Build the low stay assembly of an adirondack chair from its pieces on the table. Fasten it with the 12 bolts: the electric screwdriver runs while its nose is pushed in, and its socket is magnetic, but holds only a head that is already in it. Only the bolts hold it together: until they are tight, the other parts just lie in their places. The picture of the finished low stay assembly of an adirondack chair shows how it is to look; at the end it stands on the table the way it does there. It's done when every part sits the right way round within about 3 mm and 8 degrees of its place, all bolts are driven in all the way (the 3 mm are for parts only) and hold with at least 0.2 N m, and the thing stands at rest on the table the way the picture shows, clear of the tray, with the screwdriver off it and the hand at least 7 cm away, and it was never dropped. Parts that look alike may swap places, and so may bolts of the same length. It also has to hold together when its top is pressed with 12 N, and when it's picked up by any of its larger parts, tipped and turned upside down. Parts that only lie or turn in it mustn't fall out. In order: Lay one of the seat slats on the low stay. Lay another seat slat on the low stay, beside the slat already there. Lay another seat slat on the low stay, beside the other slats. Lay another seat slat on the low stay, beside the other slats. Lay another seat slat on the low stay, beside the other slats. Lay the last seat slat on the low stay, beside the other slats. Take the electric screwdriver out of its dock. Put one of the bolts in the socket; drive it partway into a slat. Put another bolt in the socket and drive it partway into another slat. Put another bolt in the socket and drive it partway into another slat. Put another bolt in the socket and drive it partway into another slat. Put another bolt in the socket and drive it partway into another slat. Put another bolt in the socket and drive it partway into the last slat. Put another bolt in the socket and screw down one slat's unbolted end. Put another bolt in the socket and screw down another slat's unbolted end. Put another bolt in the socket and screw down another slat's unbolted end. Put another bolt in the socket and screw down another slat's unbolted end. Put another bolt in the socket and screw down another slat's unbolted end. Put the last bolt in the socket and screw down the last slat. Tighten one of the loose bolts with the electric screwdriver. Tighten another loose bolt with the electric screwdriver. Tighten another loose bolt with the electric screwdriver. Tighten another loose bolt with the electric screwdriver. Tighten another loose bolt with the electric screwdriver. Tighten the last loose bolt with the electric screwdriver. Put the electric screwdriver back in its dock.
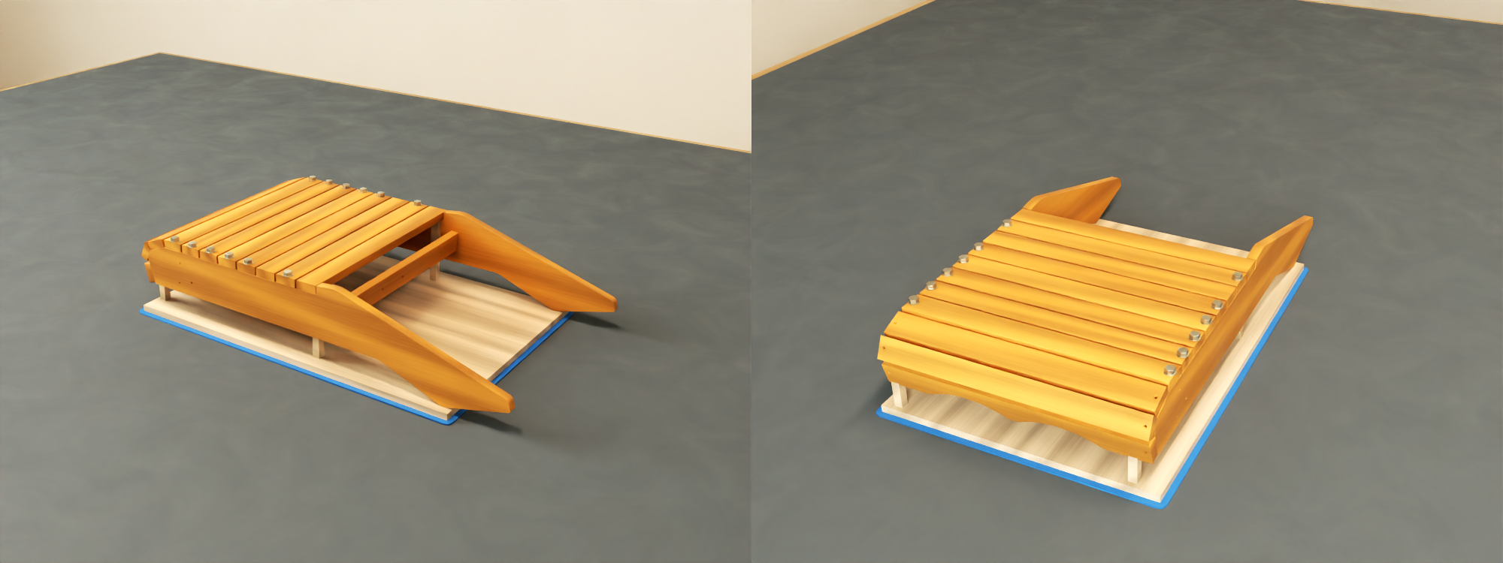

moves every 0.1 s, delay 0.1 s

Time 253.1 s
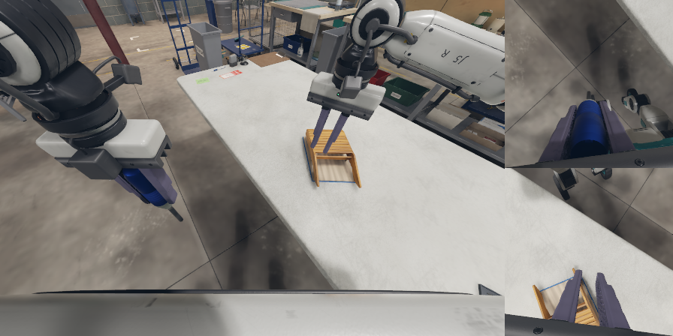C552 R546581329500600501417499555024e606530286 L455575288501600500600499500037e382526274 E500552

R504499496500501500500 L503498500 B503500489
R510500496500503500500 L506498504500502500500 B506500479
R515501496500504500500 L509499507500504500500e508496507 B510500469
R517500494500504500500 L511499506500504500500 B514500460
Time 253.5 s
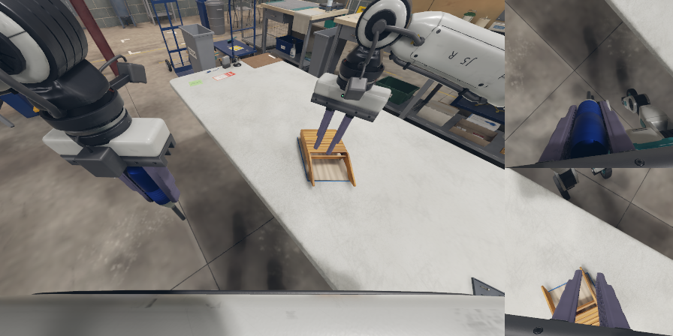C552 R549581328500600501418499558024e607530287 L456575289501600500600499497037e382526274 E500552

R516500492500504500500 L512498506500504500500 B517499452
R515500493500504500500 L511499506500504500500 B519499445
R514501494500503500500 L510500505500503500500 B521499438
R512500494499503500500 L509499504500503500500 B522499432
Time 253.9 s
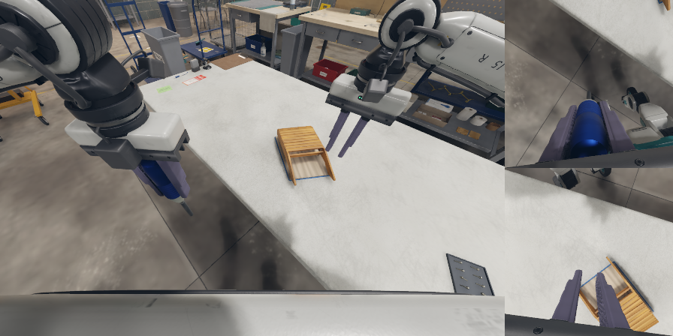C552 R555580325500600502422499563024e611530283 L461575292501600500600499491037e385524276 E500552

R510500494499503500500 L508498503500503500500 B523498428
R509500495500502500500 L507498503501502500500 B525498425
R508500496500502500500 L505499502501502500500 B526498423
R505500497 L503499501 B526498421
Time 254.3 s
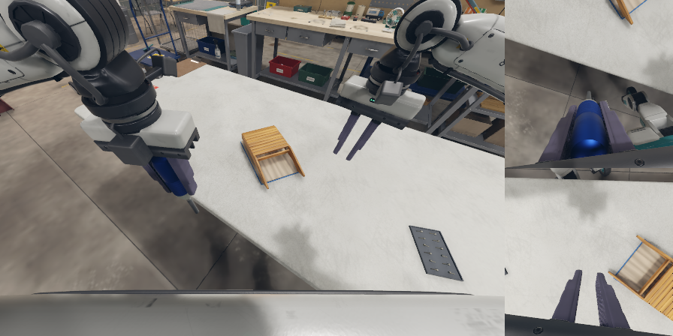C552 R560580323500600501424499566024e614531280 L464575293501600500599499488037e388524278 E500552

R503500498 L502499501500501500500 B525498421
B525499423
R500500500 L500499499500500500500 B524499426
R497500501 L498499499500499500500 B523498429
